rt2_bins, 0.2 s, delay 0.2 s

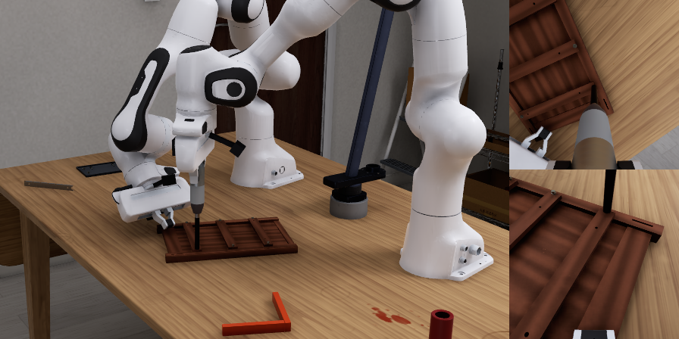R 487 -107 38, -7 77 -63, 100 9 0, 0. L 491 41 205, -1 0 -100, 71 71 0, 32. Camera 1359 1529 774, -54 -78 -31, -83 56 2

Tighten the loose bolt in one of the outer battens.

0 128 128 128 128 128 128 255 128 128 128 128 128 128 254
